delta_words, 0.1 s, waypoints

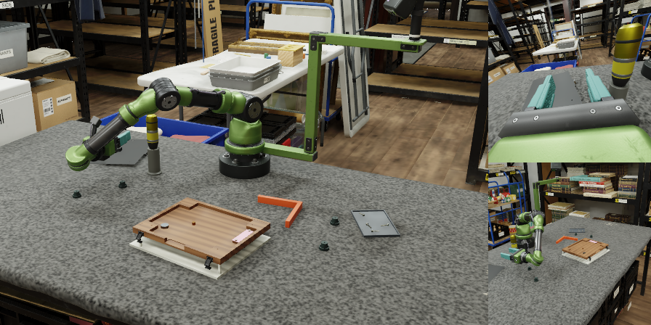R -400 602 1770, 33 -1 94, 94 -4 -33, 60. Camera 731, 0 36 93, 100 -1 0

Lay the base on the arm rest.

R left 25 up 2 away 36 tipnear 5 ccw 4 tipleft 2
